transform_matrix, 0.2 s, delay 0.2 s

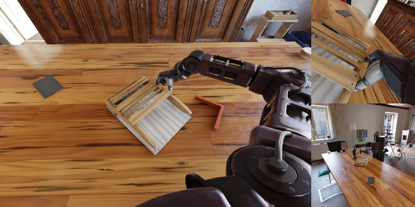R 495 -235 53, -9 22 -97, 93 36 -1, 51, tips 12 -5 104, 13 80 106, 5 37 63, -8 34 55, -17 32 50. Base. Head -24 53. Camera 118 -33 511, 55 -24 -80, -41 -91 0
matrix: -0.344 0.934 -0.095 0.495 0.908 0.357 0.220 -0.235 0.239 -0.010 -0.971 0.053; gripper: 0.051; thumb: 0.012 -0.005 0.104; index: 0.013 0.080 0.106; middle: 0.005 0.037 0.063; ring: -0.008 0.034 0.055; little: -0.017 0.032 0.050
base: 0.000 0.000 0.000
head: -0.419 0.926

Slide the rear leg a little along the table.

matrix: -0.345 0.934 -0.095 0.494 0.908 0.358 0.219 -0.231 0.239 -0.011 -0.971 0.054; gripper: 0.052; thumb: 0.013 -0.005 0.104; index: 0.013 0.084 0.105; little: -0.017 0.033 0.049
